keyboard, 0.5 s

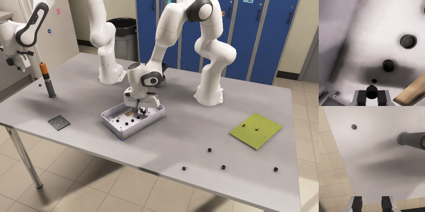R -850 679 1312, 0 100 0, 85 0 -53, 27. L -95 834 1088, 13 99 -5, -94 14 31, 16. Camera 880, 0 59 81, 100 1 0

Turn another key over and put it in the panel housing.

R> a6 f3 w34 q4 L> x16
